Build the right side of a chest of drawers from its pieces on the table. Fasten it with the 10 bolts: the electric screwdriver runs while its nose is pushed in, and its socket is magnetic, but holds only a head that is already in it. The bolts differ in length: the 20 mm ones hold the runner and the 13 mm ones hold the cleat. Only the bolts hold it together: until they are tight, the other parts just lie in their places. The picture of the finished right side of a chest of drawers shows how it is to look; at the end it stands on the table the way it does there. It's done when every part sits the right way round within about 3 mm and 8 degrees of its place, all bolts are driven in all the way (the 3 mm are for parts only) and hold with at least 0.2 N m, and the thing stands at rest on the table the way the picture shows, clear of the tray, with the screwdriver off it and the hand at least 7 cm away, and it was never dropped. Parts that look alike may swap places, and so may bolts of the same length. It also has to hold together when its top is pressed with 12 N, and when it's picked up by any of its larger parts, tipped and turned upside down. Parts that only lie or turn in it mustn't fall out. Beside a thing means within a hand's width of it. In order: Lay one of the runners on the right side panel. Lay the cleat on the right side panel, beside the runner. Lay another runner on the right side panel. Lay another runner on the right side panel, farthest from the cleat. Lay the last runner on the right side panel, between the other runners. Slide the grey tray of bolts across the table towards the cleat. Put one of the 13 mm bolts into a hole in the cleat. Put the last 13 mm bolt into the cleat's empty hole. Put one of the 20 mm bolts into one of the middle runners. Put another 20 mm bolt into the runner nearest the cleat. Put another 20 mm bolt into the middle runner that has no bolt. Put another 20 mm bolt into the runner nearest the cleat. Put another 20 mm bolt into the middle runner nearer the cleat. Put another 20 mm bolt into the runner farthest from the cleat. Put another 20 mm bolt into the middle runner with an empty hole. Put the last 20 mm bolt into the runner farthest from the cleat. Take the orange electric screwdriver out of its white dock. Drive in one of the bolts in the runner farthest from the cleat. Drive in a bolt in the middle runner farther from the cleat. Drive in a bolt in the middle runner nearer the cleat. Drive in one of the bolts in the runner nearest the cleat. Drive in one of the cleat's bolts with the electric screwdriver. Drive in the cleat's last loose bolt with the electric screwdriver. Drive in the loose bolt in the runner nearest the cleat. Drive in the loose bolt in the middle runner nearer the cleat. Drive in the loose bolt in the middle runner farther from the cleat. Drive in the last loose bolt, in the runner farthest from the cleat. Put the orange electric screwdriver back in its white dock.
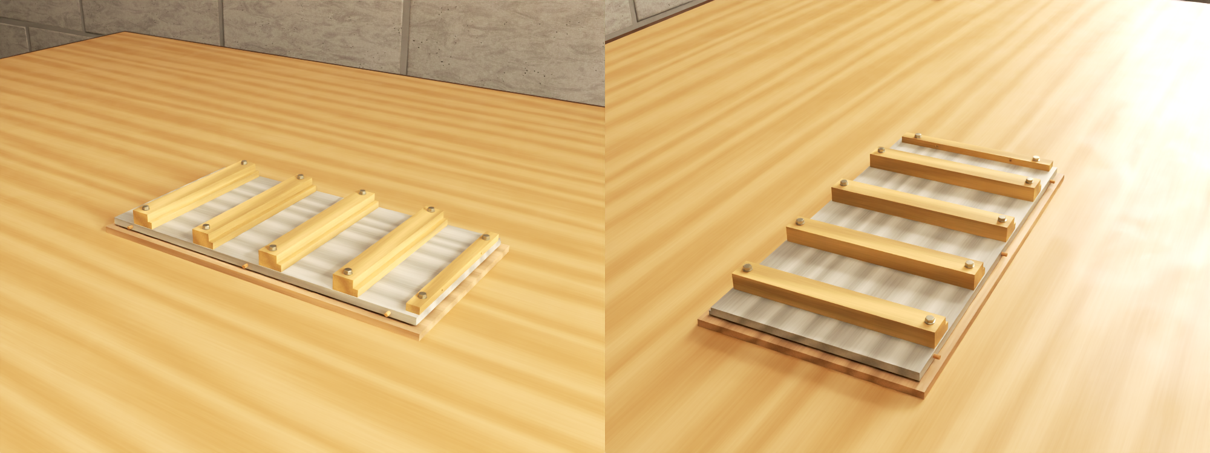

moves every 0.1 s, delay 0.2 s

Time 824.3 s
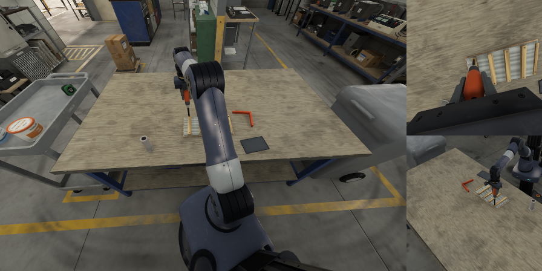C553 R477631413501600497599500513034e503557336

hold
hold
R500504499
hold
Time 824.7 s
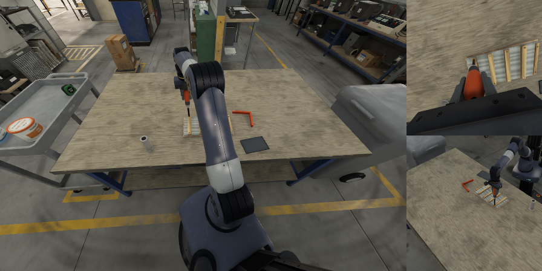C553 R477631413501600497599500513034e503557336

hold
R501504499
hold
R501504499
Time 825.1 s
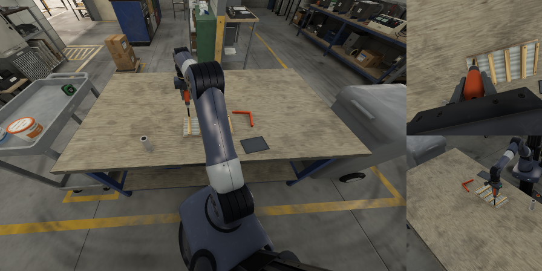C553 R477631413501600497599499513034e503557336

hold
hold
hold
R500504500
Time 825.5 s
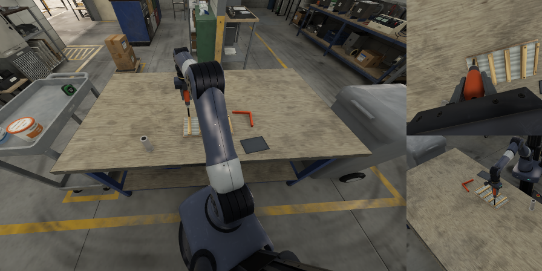C553 R477632413501600497599500513034e503557336

hold
R501504499
R501504499
R501504499
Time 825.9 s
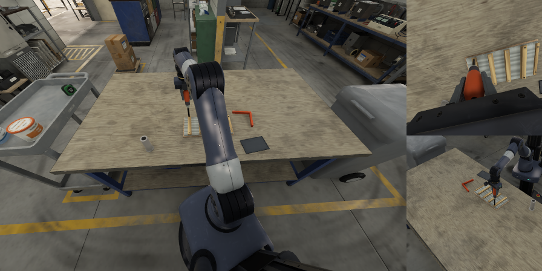C553 R477632413501600497599499513034e503557337

hold
hold
hold
R500504499
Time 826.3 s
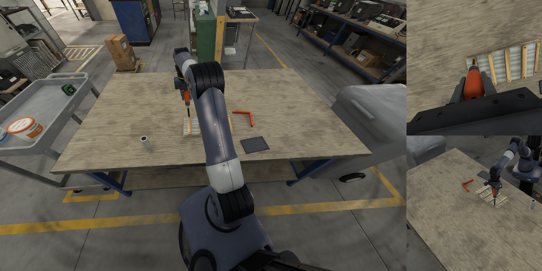C553 R477632413501600497599500513034e503557336

hold
hold
R501504499
hold
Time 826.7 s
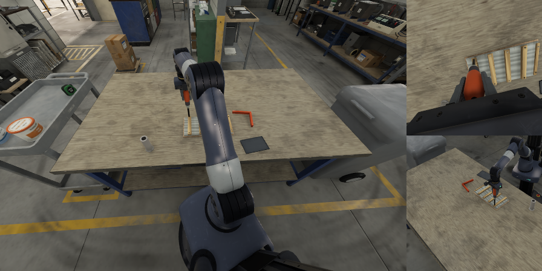C553 R477632413501600497599499513034e503557336

hold
hold
R500505499
hold
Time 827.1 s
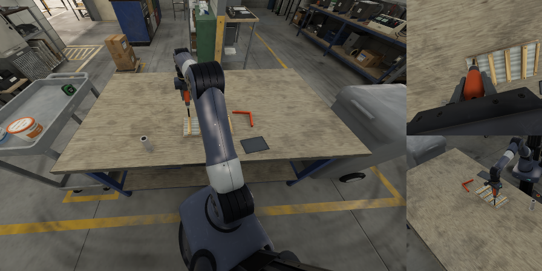C553 R477632413501600497599500514034e503557336

R501504499
hold
hold
hold
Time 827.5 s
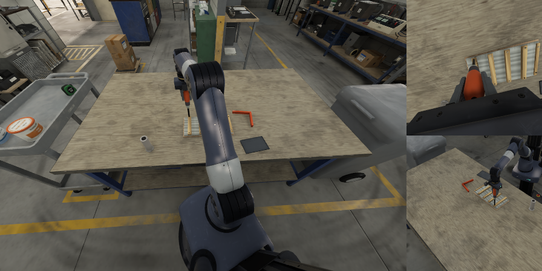C553 R477632413501600497599499513034e503557336

hold
hold
hold
hold
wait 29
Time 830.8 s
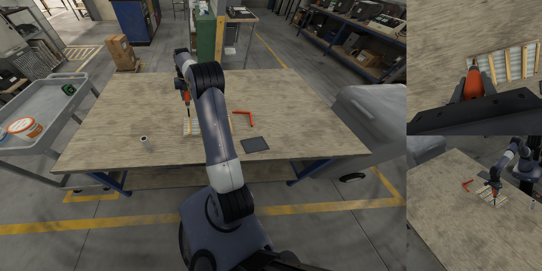C553 R477632413501600497599500513034e503557336

hold
hold
hold
hold
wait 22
